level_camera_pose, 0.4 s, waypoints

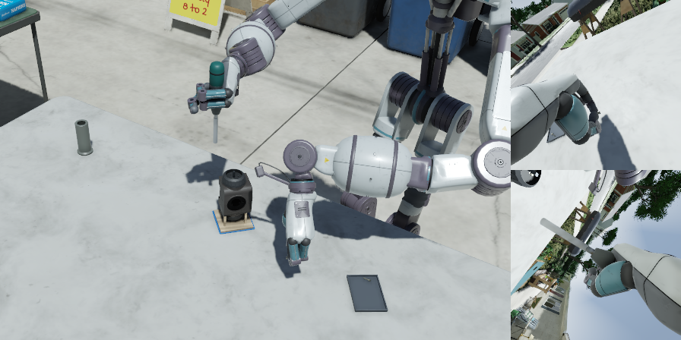R -129 746 1280, -90 -1 -44, 44 -3 -90, 0, tips 48 75 129, 29 48 84, 7 48 83. L 147 1061 1072, 0 100 0, -13 0 99, 0, tips 24 -51 133, 28 -66 135, 9 -56 79. Base. Camera 1112, 3 60 80, 100 -5 0
R468686570410499456544497410000t500500500i500500500m500500500 L537765518500600500487500599000t500500500i500500500m500500500 B500500500

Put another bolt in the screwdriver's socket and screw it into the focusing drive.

R479691550412501453547497412000t499504498i501507489m499508489 L543749509496600501504500600000t501497498i501505497
